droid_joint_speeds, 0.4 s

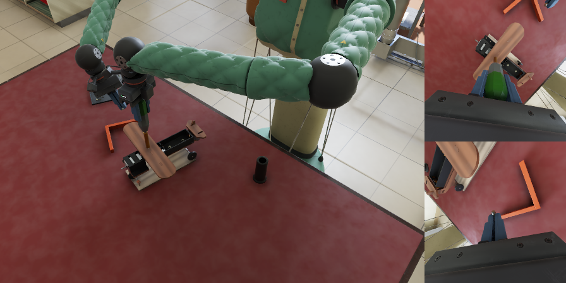R joints 60 64 -73 104 -78 72 -14, 698 -337 120, -12 46 -88, 70 -59 -41, 3. L joints 95 17 -97 92 -86 84 -4, 777 -106 284, 0 1 -100, -98 -21 -1, 33. Torso joints 716. Camera 1254 583 1057, -51 -44 -74, -65 76 0

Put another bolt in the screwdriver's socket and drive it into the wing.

[-0.03, -0.27, 0.14, -0.14, 0.26, -0.01, -1.00, 1.00, 0.00, 0.00, 0.00, 0.00, 0.00, 0.00, 0.00, 0.82, 0.000]
